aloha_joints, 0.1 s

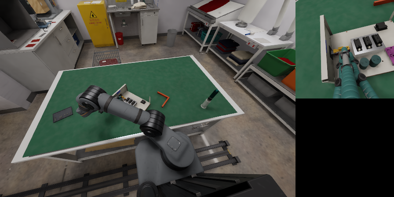R joints -34 -27 63 85 -83 84 93, 568 280 84, 58 -61 -54, -44 -79 42, 9. Torso joints 706. Base. Camera 12 152 771, 58 -13 -80, -22 -98 0
[-0.601, -0.463, 1.102, 1.477, -1.444, 1.469, 1.623, 0.07, 0.706, 0.000, 0.000, 0.000]

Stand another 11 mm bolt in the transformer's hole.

[-0.617, -0.464, 1.145, 1.461, -1.490, 1.509, 1.644, 0.05, 0.706, 0.000, 0.000, 0.000]
